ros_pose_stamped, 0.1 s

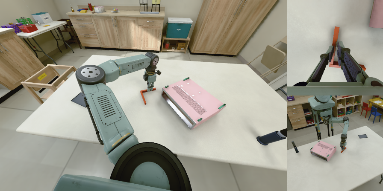R 782 38 37, 0 0 -100, -84 -54 0, 13. Base. Camera 233 10 573, 65 9 -75, 13 -99 0
pose: {position: {x: 0.7818, y: 0.0383, z: 0.0369}, orientation: {x: -0.877, y: 0.481, z: -0.001, w: 0.001}}
gripper: {position: 0.0129}
base: {forward: 0.0000, left: 0.0000, turn_left: 0.000}

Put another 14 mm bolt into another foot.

pose: {position: {x: 0.7817, y: 0.0388, z: 0.0384}, orientation: {x: -0.876, y: 0.482, z: -0.008, w: -0.004}}
